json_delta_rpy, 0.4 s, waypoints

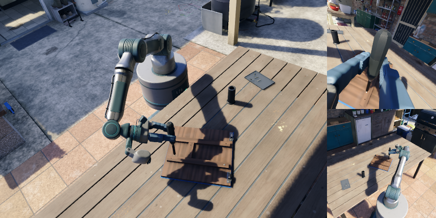R 566 -444 967, 68 67 -31, 70 -71 0, 29. Base. Camera 1053 -800 1770, -57 40 -72, 69 71 -15

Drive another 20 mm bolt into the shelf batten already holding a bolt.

{"arm": {"position": {"x": -9.7, "y": -16.9, "z": -2.2}, "rotation": {"roll": 1.0, "pitch": -0.6, "yaw": -1.0}, "grip": 0.00}}
